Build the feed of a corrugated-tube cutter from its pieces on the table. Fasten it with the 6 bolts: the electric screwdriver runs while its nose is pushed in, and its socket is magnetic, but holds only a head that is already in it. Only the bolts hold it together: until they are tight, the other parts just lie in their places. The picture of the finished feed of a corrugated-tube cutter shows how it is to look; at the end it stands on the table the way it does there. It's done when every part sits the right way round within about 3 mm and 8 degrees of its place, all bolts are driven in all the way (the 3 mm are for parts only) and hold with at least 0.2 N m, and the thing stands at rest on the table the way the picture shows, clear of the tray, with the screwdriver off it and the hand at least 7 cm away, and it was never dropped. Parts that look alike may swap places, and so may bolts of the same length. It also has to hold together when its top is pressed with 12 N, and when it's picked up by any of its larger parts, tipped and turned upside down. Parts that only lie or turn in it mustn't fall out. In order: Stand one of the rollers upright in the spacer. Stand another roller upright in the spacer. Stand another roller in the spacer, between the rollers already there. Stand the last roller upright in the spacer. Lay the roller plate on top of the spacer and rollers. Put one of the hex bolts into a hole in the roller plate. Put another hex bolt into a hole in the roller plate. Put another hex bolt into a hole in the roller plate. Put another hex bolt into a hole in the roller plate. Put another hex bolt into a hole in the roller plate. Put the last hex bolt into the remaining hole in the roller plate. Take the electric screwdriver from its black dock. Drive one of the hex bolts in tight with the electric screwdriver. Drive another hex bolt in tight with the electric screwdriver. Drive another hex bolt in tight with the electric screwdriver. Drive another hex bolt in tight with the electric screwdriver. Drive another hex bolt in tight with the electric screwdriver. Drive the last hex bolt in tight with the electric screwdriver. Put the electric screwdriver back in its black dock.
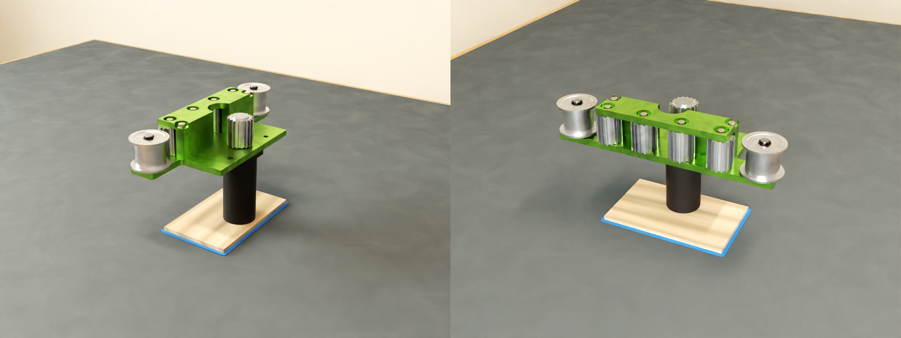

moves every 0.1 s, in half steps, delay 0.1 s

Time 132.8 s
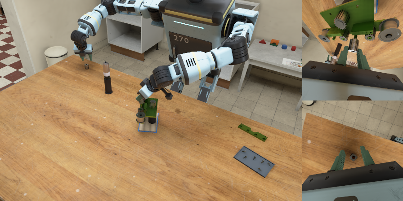C538 R397703622502591542600499496044e438620654 L490674478457580542441511420026e586608471

R500514512
hold
R500502500
hold
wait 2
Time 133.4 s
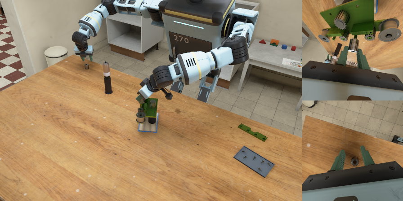C538 R397705623502591542600500496044e439620654 L490674478457580542441511420026e586608471

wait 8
L500502500
L500506500501500498500
L499510502
L497510501
L500510500
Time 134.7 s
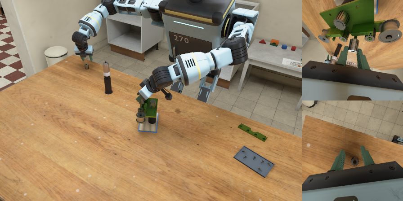C538 R397705623502591542600500496044e439620654 L490675478457580543441512420026e585609472

L503508499
L503508499
hold
L500502500
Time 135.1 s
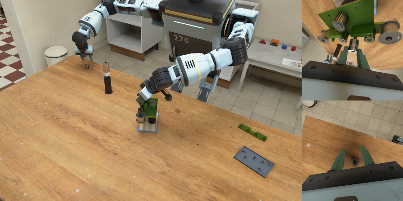C538 R397705623502591542600500496044e439620654 L491677478457580543441512420026e585610471

L502498501
L502500501
L503504499502500501500
L504506500502500504500
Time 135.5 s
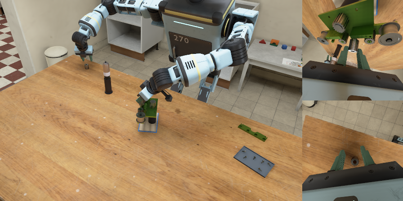C538 R397705623502591542600500496044e439620654 L491677478457580543441511420026e586610471

L503506502502500508500
L502506504501502510500
L501504503
L496504502
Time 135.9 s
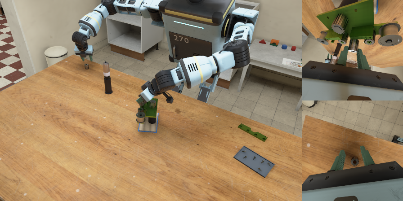C538 R397704623502591542600500496044e439620654 L491677478452576543440508420026e589612470

L497504501500500500500
hold
L499504497501500503500
L501504498501500506500
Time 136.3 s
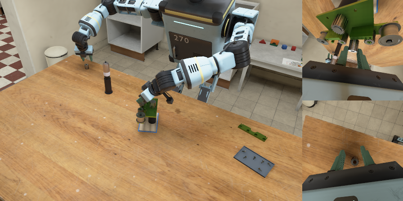C538 R397704623502591542600500496044e439620654 L491677478452576544440508420026e589612470

L503504499501500510500
L504504500500500512500
L504502500500500514500
L503502499502500515500
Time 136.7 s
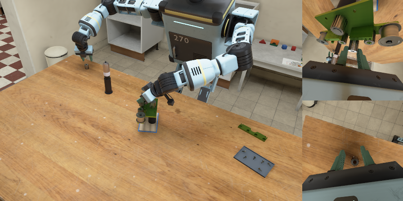C538 R397705623502591542600500496044e439620654 L491677478447573544440505420026e592614469

hold
hold
hold
hold
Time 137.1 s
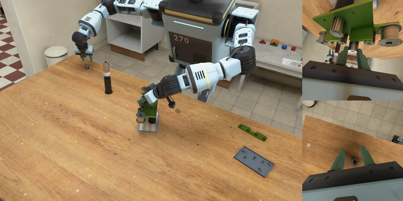C538 R397704623502591542600500496044e439620654 L492678478442568545440501420026e596617468

Le507520500
L500502500
L500508500
L500510500
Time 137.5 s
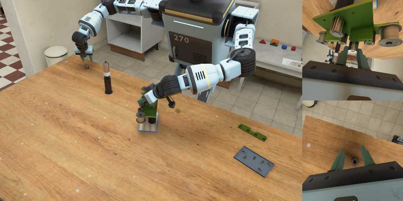C538 R397704623502591542600500496044e439620654 L492678478442568545440501420026e596619468

L500510500
L500512500
L500512500
L500510500
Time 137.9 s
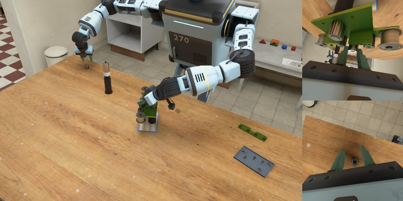C538 R397705623502591542600500496044e439620654 L492681478442568545440501420026e596621468

L500510500
L499508502500500500514
L499504502500500500504
hold
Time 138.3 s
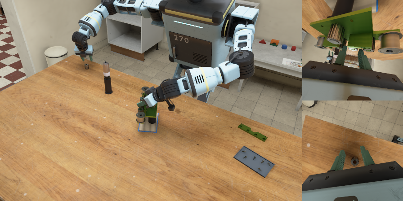C538 R397704623502591542600500496044e439620654 L492682478442568545440501420035e596622468

hold
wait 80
R501498498502502501500
R500494496504502500500
R501490491509500501503
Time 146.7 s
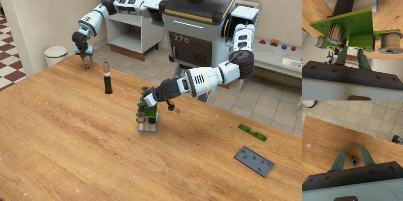C538 R397704623502590543600500495044e438620653 L492682478442568545440501420030e596622468

R500488486514500500500
R498488480517500499495
R499490476523500498500
R497496475527500498500e481524443
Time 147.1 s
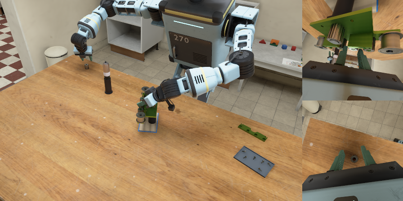C538 R397702620503585553600500495043e436624647 L492682478442568545440501420030e596622468

R499506476527500498500
R498514480526500500500
R499522487522500499500
R499524494516500501500
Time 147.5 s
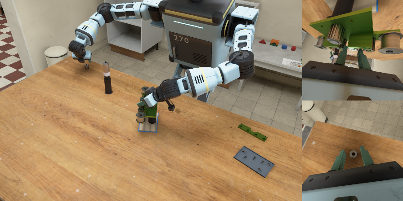C538 R397704615503573568600500495043e433630634 L492682478442568545440501420030e596622468

R500524500512500500500
R501520503507500500500
R500512504
R500506504
